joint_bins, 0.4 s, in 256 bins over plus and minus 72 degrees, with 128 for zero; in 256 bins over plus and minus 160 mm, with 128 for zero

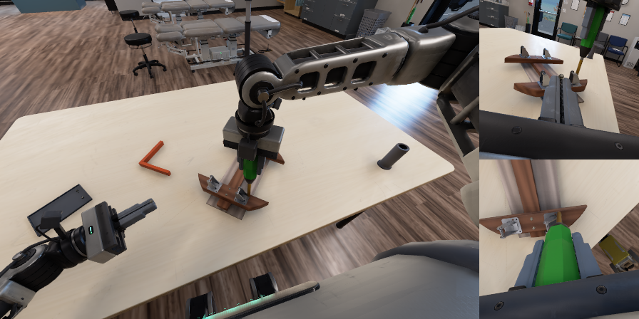R joints 97 38 -99 121 -88 83 117, 351 -112 191, 0 0 -100, -57 -82 0, 33. L joints -17 54 -17 114 -31 41 -111, 336 139 144, 36 -93 0, -93 -36 0, 2. Torso joints 412. Base. Head -15 50. Camera 114 -20 521, 62 -17 -77, -26 -97 0

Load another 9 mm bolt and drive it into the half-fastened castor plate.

128 128 128 128 128 128 128 54 128 128 128 128 128 128 128 0 128 128 128 128 128 128
